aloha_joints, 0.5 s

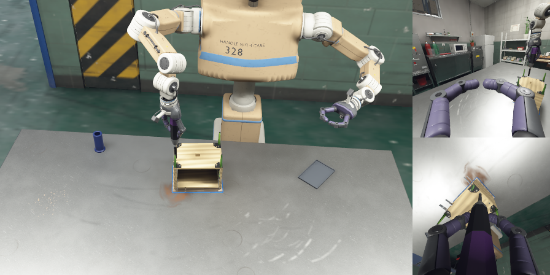R joints 115 28 -124 81 -72 32 -88, 433 -279 292, -10 9 -99, -65 -76 0, 27, tips 0 -26 146, 0 18 146. L joints -19 57 8 119 -17 19 144, 422 280 360, 71 -71 0, -71 -71 0, 5, tips 0 11 130, 0 -11 131. Torso joints 581. Base. Camera 1726 -138 1416, -75 -1 -66, -4 100 3
[-0.328, 0.998, 0.137, 2.080, -0.298, 0.327, 2.519, 0.04, 0.000, 0.011, 0.130, 0.000, -0.011, 0.131, 2.016, 0.485, -2.156, 1.421, -1.258, 0.565, -1.540, 0.21, 0.000, -0.026, 0.146, 0.000, 0.018, 0.146, 0.581, 0.000, 0.000, 0.000]

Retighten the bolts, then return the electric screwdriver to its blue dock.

[-0.328, 0.998, 0.136, 2.079, -0.299, 0.327, 2.519, 0.04, 0.000, 0.011, 0.130, 0.000, -0.011, 0.131, 2.001, 0.492, -2.154, 1.430, -1.246, 0.549, -1.533, 0.09, 0.000, 0.001, 0.135, 0.000, -0.020, 0.124, 0.581, 0.000, 0.000, 0.000]
